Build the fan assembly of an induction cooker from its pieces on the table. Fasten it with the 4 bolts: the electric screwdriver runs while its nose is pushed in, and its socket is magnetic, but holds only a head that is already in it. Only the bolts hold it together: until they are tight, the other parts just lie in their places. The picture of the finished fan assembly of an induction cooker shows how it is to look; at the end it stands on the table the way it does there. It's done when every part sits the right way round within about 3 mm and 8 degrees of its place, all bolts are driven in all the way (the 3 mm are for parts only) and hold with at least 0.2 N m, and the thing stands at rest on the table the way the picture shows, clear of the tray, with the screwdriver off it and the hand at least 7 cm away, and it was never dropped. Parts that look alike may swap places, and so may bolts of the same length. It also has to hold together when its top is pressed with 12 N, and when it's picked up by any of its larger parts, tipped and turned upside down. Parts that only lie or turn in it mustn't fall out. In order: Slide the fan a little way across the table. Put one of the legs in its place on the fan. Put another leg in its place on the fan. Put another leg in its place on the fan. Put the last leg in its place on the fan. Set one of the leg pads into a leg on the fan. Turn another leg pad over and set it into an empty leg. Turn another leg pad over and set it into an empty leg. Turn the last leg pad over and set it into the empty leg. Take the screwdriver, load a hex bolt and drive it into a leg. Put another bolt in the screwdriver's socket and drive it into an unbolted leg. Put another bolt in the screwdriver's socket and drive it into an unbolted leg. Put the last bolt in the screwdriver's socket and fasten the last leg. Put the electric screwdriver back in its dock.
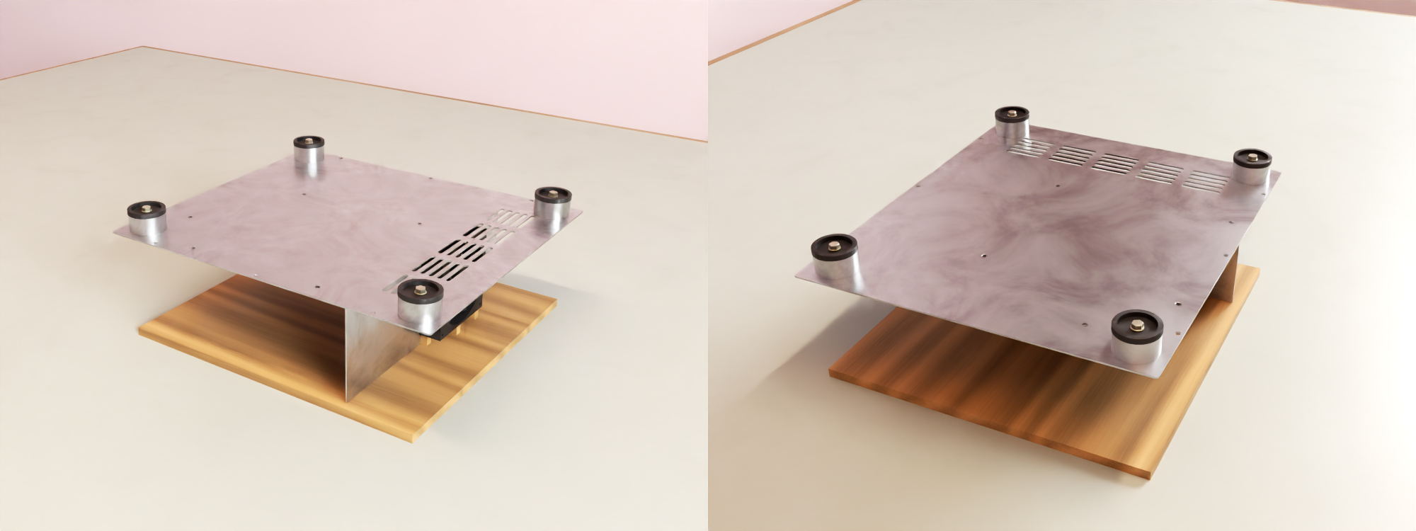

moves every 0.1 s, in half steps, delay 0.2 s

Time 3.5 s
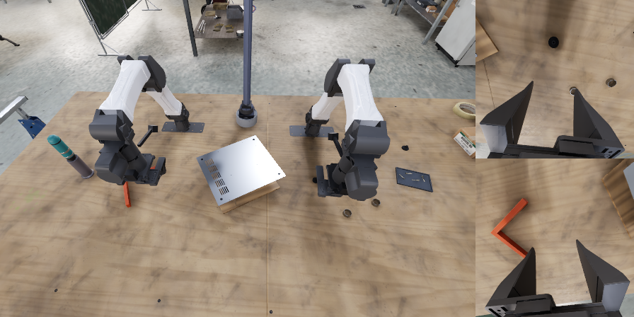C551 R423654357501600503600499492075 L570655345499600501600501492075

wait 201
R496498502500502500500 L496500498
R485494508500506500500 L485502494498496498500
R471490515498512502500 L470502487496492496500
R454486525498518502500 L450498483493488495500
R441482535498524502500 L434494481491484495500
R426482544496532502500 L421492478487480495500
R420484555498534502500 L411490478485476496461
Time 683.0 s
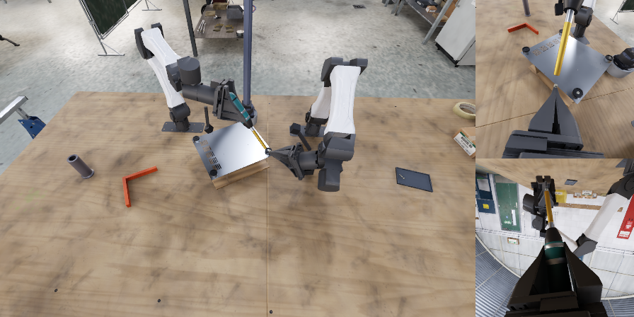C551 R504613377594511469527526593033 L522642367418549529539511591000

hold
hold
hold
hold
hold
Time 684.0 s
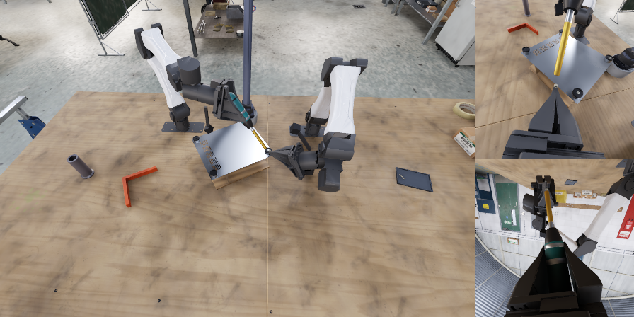C551 R504613377594511469527526593033 L522642367418549529539511591000

hold
hold
L500500498
hold
hold
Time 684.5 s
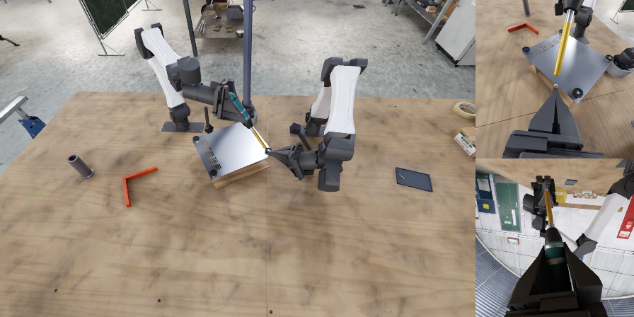C551 R504613377594511469527526593033 L522642367418549529539511591000

hold
hold
hold
hold
hold
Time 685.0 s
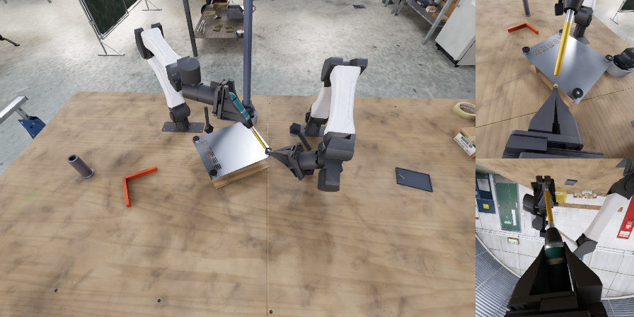C551 R504613377594511469527526593033 L522642367418549529539511591000

hold
hold
hold
hold
hold
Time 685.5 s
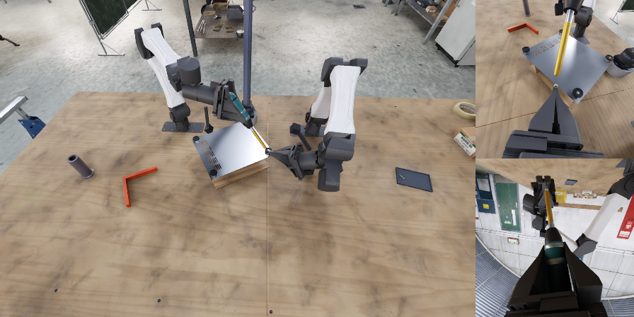C551 R504613377594511469527526593033 L522642367418549529539511591000

hold
hold
hold
hold
hold
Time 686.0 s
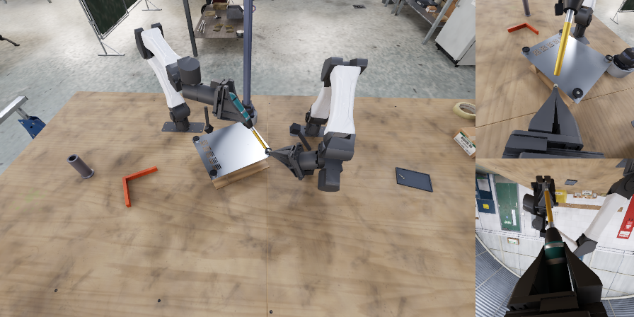C551 R504613377594511469527526593033 L522642367418549529539511591000

hold
hold
hold
hold
hold
